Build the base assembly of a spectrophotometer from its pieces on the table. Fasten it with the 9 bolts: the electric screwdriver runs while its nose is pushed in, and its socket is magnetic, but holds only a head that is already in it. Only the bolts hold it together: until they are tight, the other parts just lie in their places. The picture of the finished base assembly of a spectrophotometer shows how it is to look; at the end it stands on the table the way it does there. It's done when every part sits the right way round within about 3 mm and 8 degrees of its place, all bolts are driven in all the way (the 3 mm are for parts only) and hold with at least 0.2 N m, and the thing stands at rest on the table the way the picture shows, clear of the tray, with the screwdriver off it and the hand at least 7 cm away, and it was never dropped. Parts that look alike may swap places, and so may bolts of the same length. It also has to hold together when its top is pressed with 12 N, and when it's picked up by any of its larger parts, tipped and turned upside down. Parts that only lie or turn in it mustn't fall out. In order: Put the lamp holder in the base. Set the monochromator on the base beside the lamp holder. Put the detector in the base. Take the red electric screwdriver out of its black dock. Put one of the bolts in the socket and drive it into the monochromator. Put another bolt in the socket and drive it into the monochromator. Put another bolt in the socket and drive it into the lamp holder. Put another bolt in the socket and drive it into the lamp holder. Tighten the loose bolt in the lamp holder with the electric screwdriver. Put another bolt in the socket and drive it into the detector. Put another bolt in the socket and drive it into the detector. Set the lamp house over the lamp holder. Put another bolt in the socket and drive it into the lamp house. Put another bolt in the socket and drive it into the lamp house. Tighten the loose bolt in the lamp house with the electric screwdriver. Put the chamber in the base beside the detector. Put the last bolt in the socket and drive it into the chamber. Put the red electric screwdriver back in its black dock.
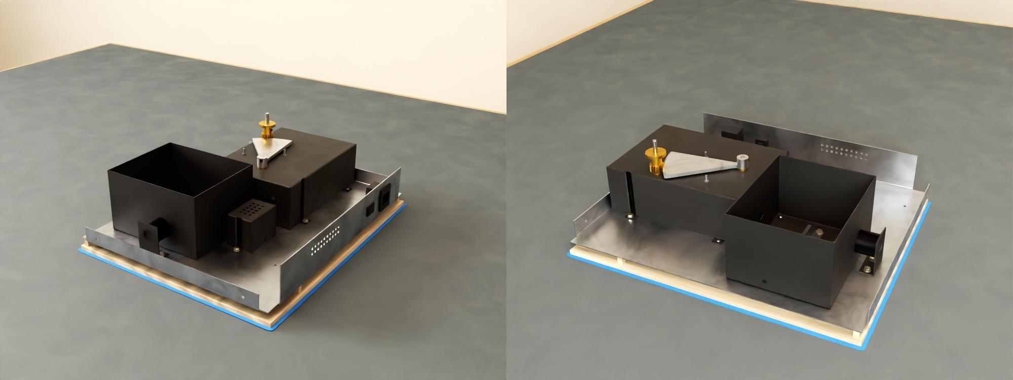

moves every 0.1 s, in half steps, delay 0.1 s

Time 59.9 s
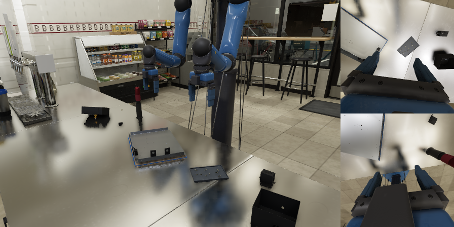C521 R467590586500600500435500576094e511552649 L530577482500600500565500424094e569543546

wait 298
R500506500 L500506500
R500520500e500520500 L500520500e500520500
R500534500e500540500 L501534502e500540500
R500546500e500552500 L500546500e499552498
R500552500e500556500 L499552498e499556498
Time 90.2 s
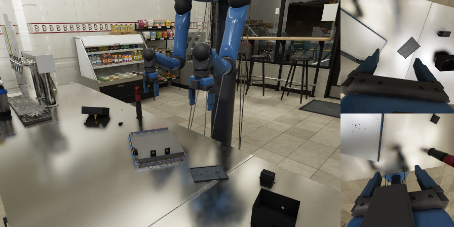C521 R467597586500600500435500576094e511559649 L530585482500600500565500424094e570550546

R500558500e500562500 L500558500e499562498
R500556500e499566498 L501556502e499566498
R501550502e498566497 L500550500e498566497
R501540502e498562497 L500540500e496560495
R500526500e496550495 L500524500e495546494
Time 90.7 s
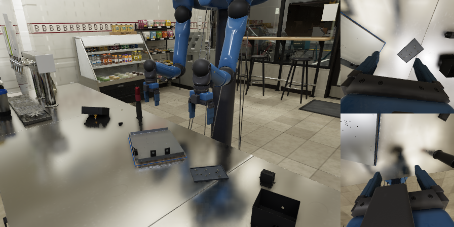C521 R467611586500600500435500576094e512569650 L530599482500600500565500424094e570561547

L500508500
hold
hold
L501502502
hold
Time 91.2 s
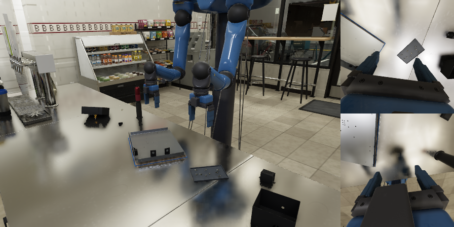C521 R467613586500600500435500576094e511574649 L530601482500600500565500424094e570566546

hold
hold
hold
hold
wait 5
R496496501498500501500
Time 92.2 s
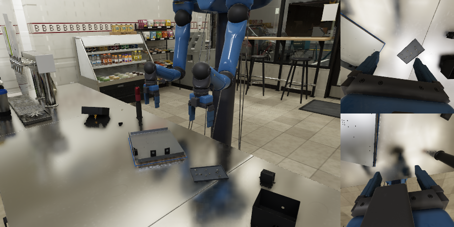C521 R467613586500600500435500576094e511574649 L530601482500600500565500424094e570566546

R486488501497502502466
R472480503494506505500
R456474505492508506500
R437468512492512509500
R422462518488516511500
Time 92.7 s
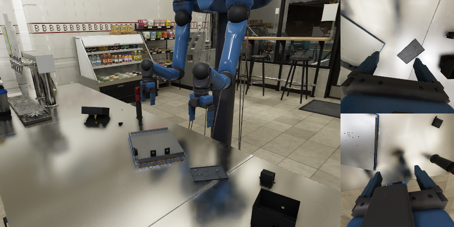C521 R457607587495600494440502580077e509574649 L530601482500600500565500424094e570566546

R413464527488518511500
R407470536491518512500
R407478546493520510500
R411484554494520509500
R417494562497520510500
